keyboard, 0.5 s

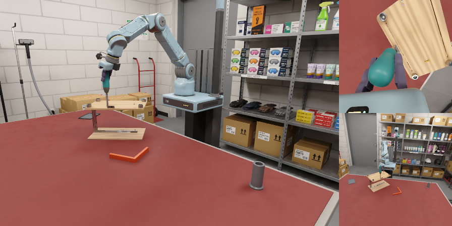R -319 121 1141, -33 94 10, 30 0 95, 34. Base. Camera 450, 0 26 97, 100 -1 0

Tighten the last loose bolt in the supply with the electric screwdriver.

> w2 x34
